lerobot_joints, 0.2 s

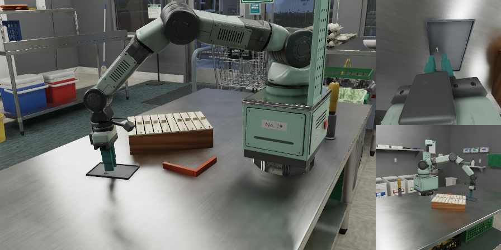R joints -49 71 -17 68 23 48 0, 451 346 34, -6 -4 -100, 44 -90 1, 19. Camera -332 1118 513, 51 -80 -31, -85 -53 -3
{"j1.pos": -48.7, "j2.pos": 70.9, "j3.pos": -17.1, "j4.pos": 68.2, "j5.pos": 23.1, "j6.pos": 47.9, "j7.pos": -0.2, "grip.pos": 20}

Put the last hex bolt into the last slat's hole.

{"j1.pos": -48.4, "j2.pos": 71.6, "j3.pos": -17.0, "j4.pos": 67.1, "j5.pos": 22.9, "j6.pos": 48.2, "j7.pos": -0.6, "grip.pos": 13}
